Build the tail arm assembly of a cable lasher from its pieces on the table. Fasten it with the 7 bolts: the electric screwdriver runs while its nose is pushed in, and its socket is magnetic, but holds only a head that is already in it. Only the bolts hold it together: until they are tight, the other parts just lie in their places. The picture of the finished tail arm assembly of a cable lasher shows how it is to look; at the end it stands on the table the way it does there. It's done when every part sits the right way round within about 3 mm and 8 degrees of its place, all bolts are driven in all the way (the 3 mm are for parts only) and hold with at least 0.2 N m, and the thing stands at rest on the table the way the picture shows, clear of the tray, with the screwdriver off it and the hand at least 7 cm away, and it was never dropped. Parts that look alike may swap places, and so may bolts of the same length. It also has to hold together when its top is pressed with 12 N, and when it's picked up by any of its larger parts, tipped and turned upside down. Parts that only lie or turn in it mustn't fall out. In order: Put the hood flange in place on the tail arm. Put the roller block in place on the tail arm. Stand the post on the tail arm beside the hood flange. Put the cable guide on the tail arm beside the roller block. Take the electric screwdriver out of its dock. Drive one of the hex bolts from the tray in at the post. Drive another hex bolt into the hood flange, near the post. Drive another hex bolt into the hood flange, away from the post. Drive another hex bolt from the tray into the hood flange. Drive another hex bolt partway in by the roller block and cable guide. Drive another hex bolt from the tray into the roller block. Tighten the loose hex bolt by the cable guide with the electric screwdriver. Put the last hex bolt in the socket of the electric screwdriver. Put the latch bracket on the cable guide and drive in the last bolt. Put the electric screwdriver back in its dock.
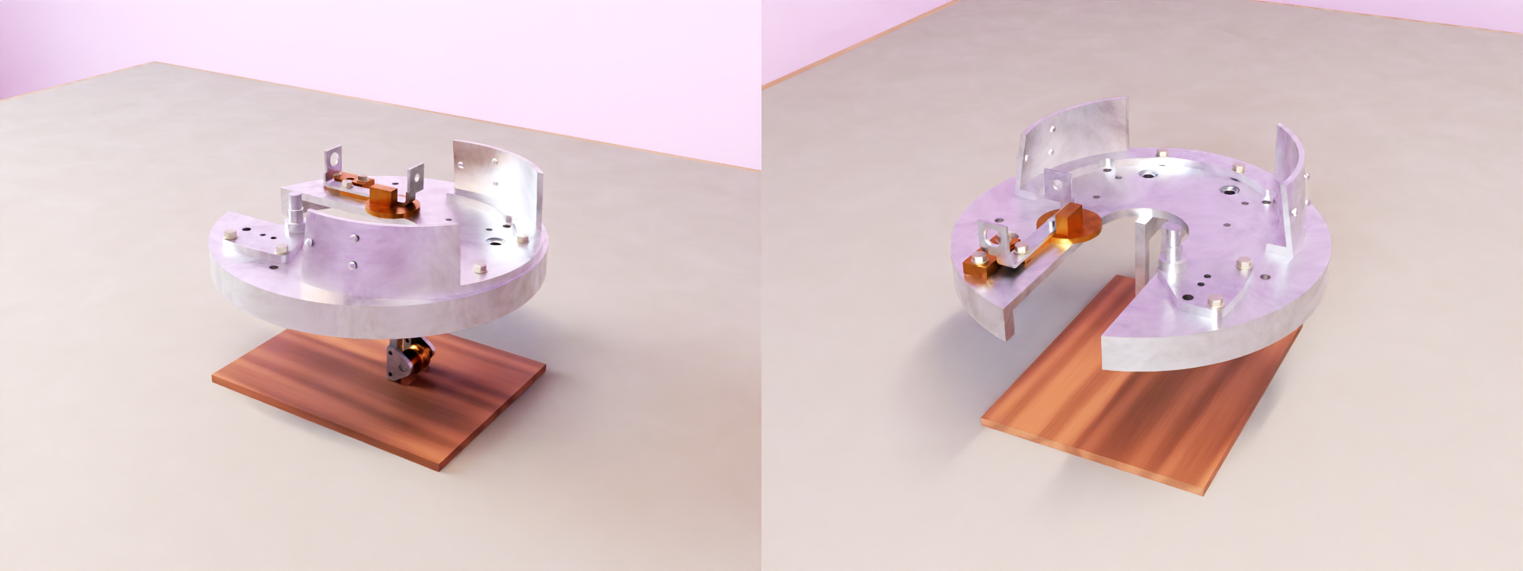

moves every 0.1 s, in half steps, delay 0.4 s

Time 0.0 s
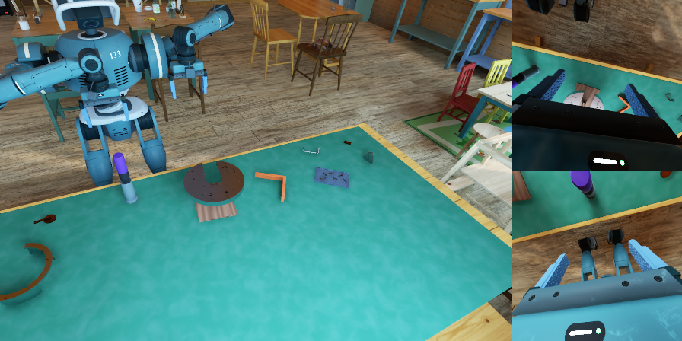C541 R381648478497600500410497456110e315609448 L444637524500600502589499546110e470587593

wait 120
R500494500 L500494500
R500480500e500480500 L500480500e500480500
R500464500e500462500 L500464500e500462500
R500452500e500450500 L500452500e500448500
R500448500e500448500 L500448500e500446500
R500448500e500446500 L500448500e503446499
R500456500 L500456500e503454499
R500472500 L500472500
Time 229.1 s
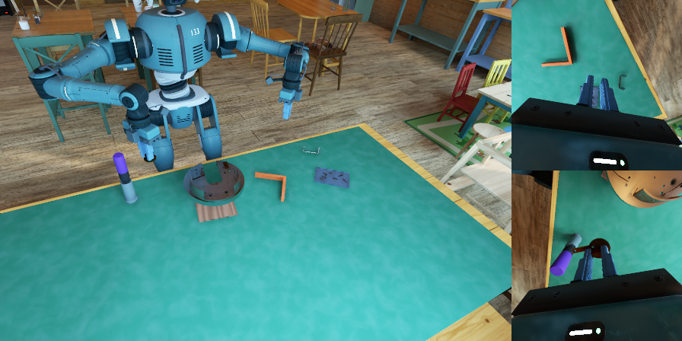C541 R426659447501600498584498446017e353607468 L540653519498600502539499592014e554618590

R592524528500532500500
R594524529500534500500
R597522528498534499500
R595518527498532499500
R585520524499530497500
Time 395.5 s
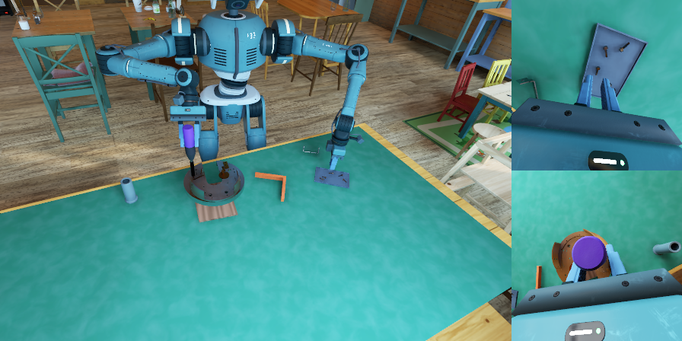C541 R455651452503583444400498491035e382605511 L597702502502600498488498401017e610608564

R500502500
hold
R500500500
hold
hold
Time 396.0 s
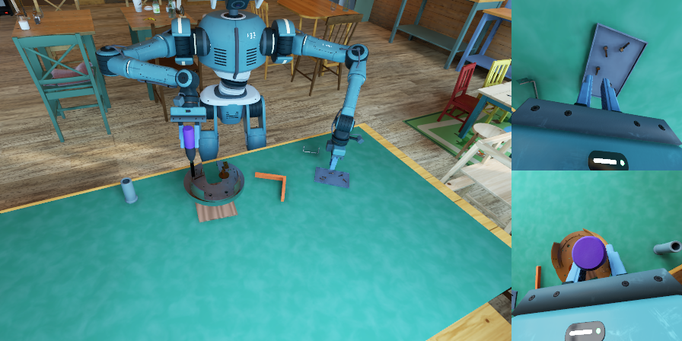C541 R455652452503583444400498492035e382605511 L597702502502600498488498401017e610608564

hold
Re500528500
Le500500500
hold
hold
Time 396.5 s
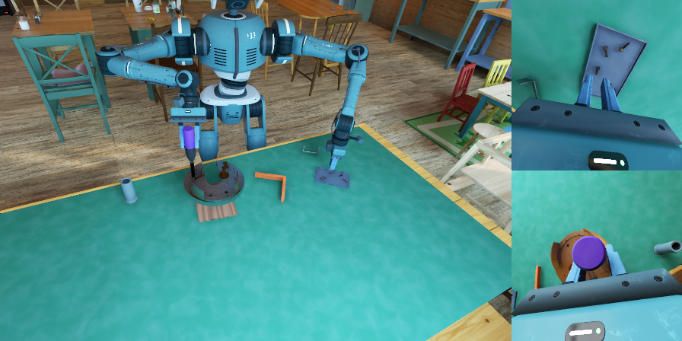C541 R455652452503583444400498491035e382605511 L597702502502600498488498401017e610608564

hold
hold
R500500500
R500504500
R500508500
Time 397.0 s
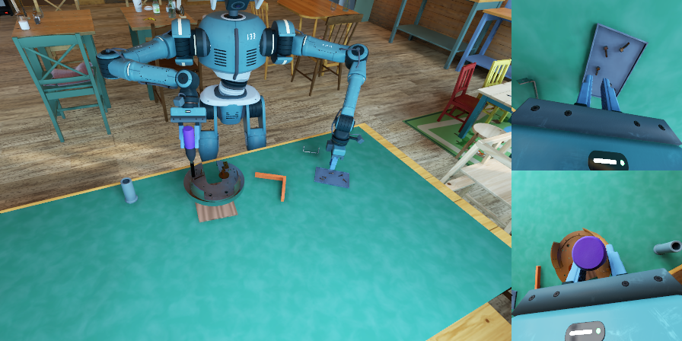C541 R455652452503583444400498491035e382608511 L597702502502600498488498401017e610608564

R499510497
R499510497
hold
L500500500
R499508497
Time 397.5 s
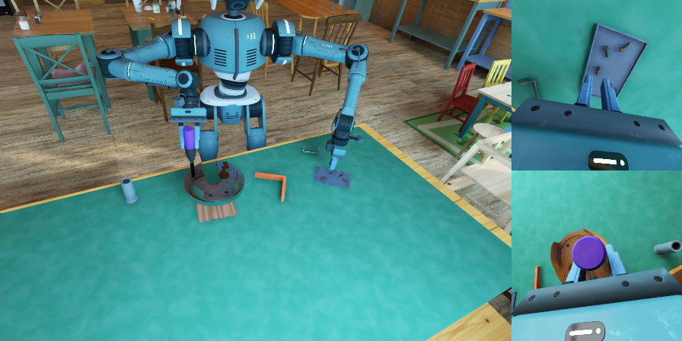C541 R455653453503583444400498491035e382608511 L597702502502600498488498401017e610608564

hold
hold
hold
R499508497
hold
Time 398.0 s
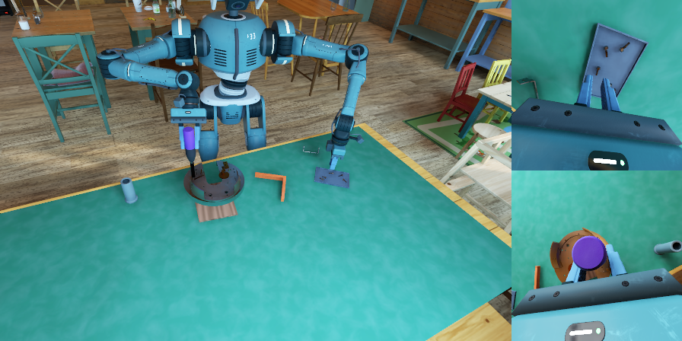C541 R455653453503583444400498491035e382608511 L597702502502600498488498401017e610608564

Re500520500
R500508500 Le500500500
hold
hold
R499510497
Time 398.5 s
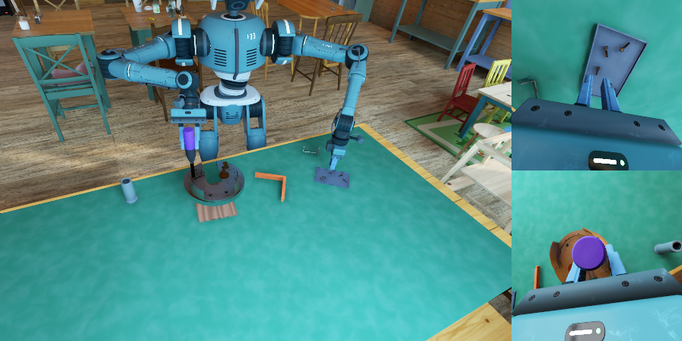C541 R455653453503583444400498491035e382608511 L597702502502600498488498401017e610608564

hold
hold
hold
hold
R499510497
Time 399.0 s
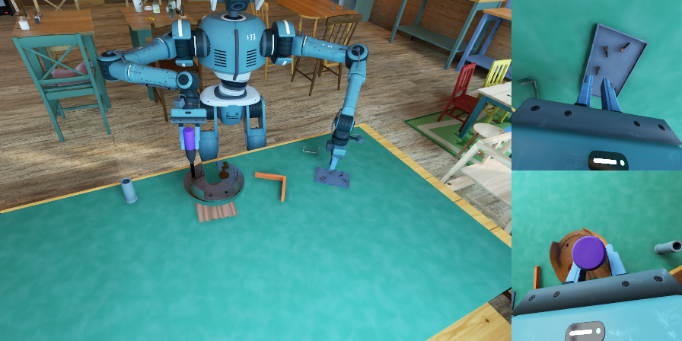C541 R455653453503583444400498491035e382610511 L597702502502600498488498401017e610608564

hold
hold
hold
hold
hold
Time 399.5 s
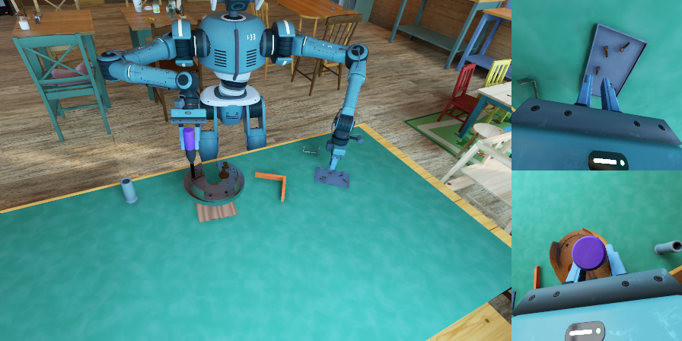C541 R455654453503583444400498491035e382610511 L597702502502600498488498401017e610608564

hold
R500510500
hold
R499508497
R499508497
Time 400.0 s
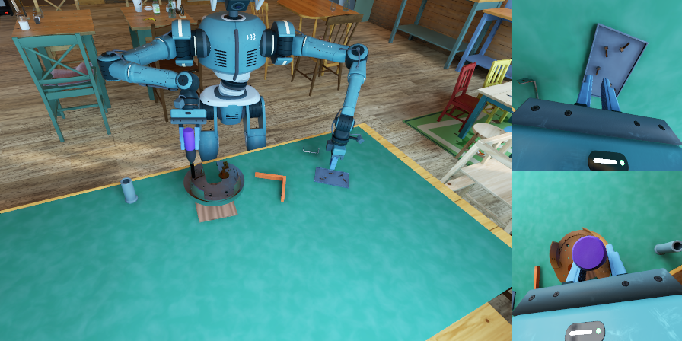C541 R455654453503583444400498491035e382610511 L597702502502600498488498401017e610608564

hold
hold
R499510497
L500504500
L500508500
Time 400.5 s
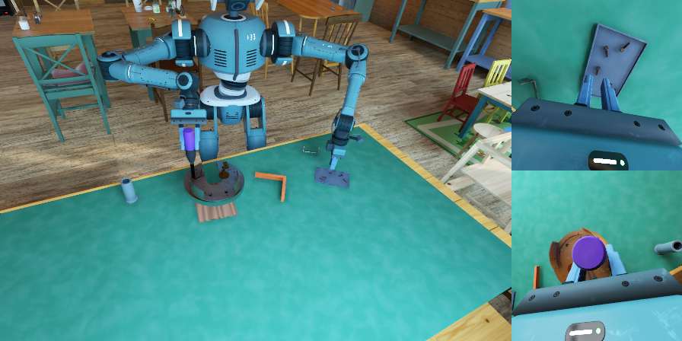C541 R455654453503583444400498491035e382610511 L597702502502600498488498401017e610608564

L500516500500502500492e500516500
L500524500
L499528502
L498528499500502500500e496522495
Re500502500 L498528499
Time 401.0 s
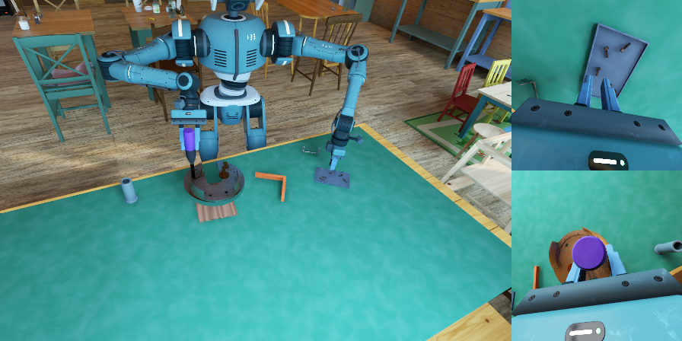C541 R455654453503583444400498491035e382610511 L597703502502600498488498401017e610608564

L500524500e496516495
R499510497e500510500 L501516498
L499506497e497498494
Re499512502
hold
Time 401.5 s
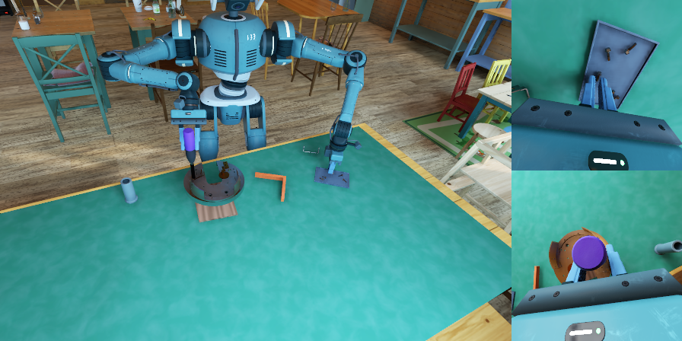C541 R455654453503583444400498491035e382610511 L597711503501600498487499401009e610614563

L500504500
R499508497
hold
hold
hold
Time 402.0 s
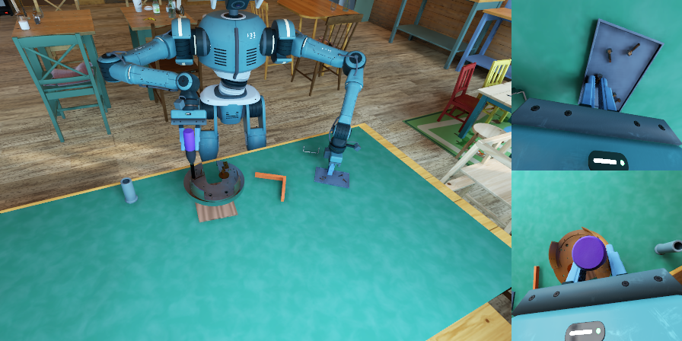C541 R455654453503583444400498491035e382611511 L597712503502600498487498401009e609614562

hold
R499508497 L500500500500500500492
hold
hold
hold
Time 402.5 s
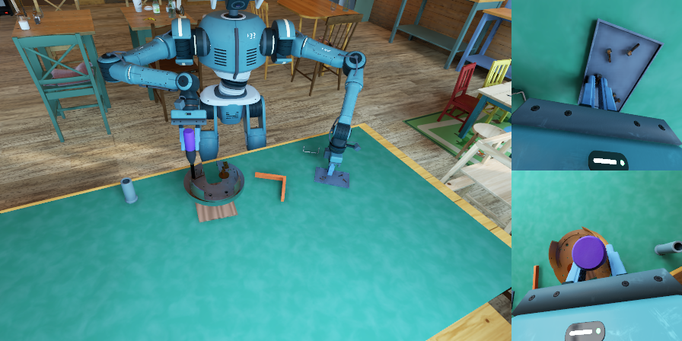C541 R455654453503583444400498491035e382611511 L597712502502600498487498401009e609615562

hold
hold
hold
hold
hold
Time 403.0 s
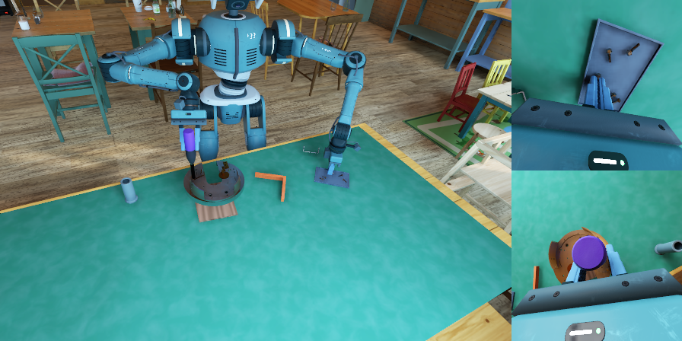C541 R455654453503583444400498491035e382611511 L597712502502600498487498401002e609614562

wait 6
L501498498
L501492498
L497482496500502500500
L491470495498508504500
L480464491495518509500
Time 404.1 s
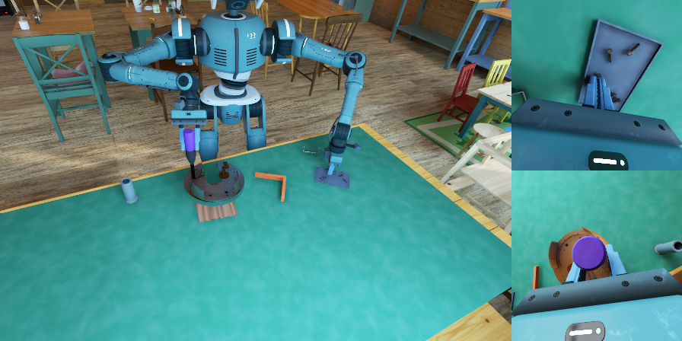C541 R455654453503583444400498491035e382611511 L597712502502600498487498401003e609615562

L464466483491534516500
L450472479486548522500
L440478476479556525500
L434482475475558525500
L433480472470560525500
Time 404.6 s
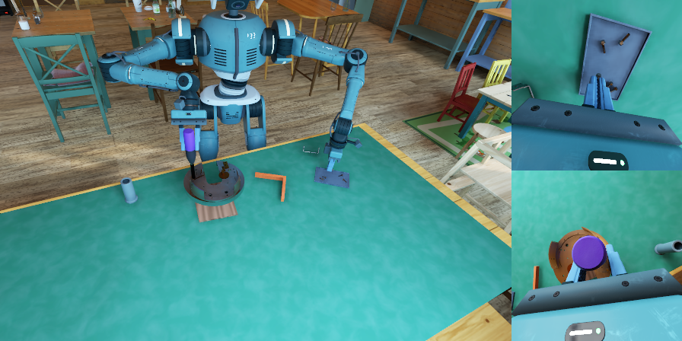C541 R455654453503583444400498491035e382611511 L594705501497600495478495403003e610612564

R499510497 L431478471467560523500
L433478472463558521500
R499508497 L433478472462556520500
L435478473458554518500
L433476472455552516500
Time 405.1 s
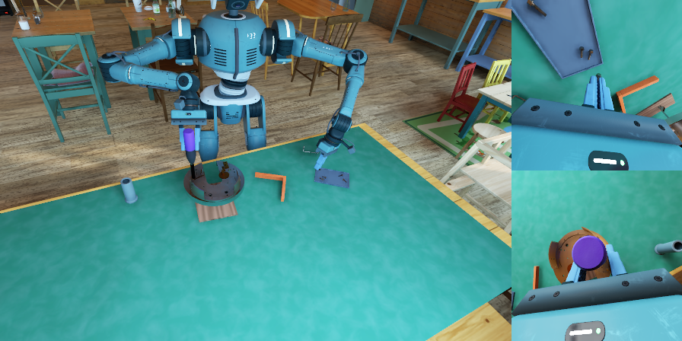C541 R455654453503583444400498491035e382611511 L578699494470594482437467430003e611614567

L432476470453550515500
L433476468449548513500
R499510497 L434476471446546511500
L434474475443542512500
L436474476441538511500
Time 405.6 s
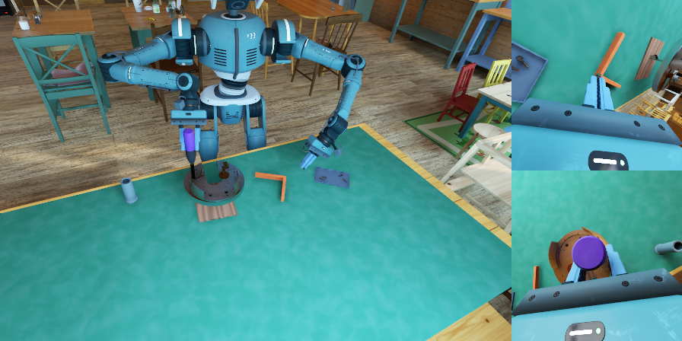C541 R455654453503583444400498491035e382611511 L559693487444578471422439485003e611620567

L439476474440536510500
L440476472438534509500
L439476474436530508500
L439474474433524506500
L440474476434520505500e467556493
